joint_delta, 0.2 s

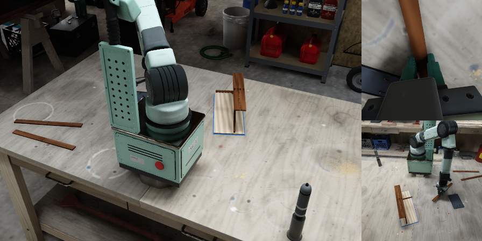R joints -45 53 -9 117 37 12 42, 325 215 34, 0 0 -100, -64 -77 0, 23. Camera -927 -554 1003, 72 37 -58, 45 -89 -1

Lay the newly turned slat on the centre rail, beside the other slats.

R494490492504498509503477
